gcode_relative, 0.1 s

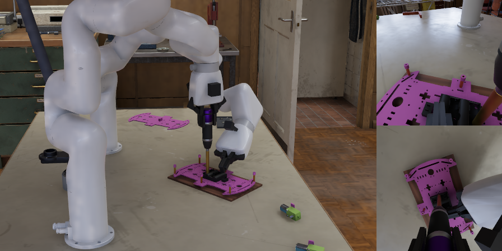R 400 12 206, 2 0 -100, 91 41 2, 31. L 454 -1 56, -47 -76 -45, -85 53 0, 0. Camera 208 -1636 709, 8 95 -30, 100 -8 0

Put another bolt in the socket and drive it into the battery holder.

T1 G91 G1 X0.0 Y0.0 Z2.0 A0.0 B0.0 C0.0 S18.9
